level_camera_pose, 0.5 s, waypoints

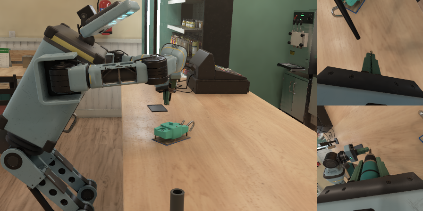R 79 343 1754, -4 77 64, 7 64 -77, 36. L 54 487 1903, 5 84 -54, -88 29 38, 2. Base. Camera 578, 1 26 97, 100 -2 0
R520586688496577564507564423036 L514622726505584446412529538002 B500500500

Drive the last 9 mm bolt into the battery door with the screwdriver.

R520585688496577564507564423000 L515620720505580440400501493000
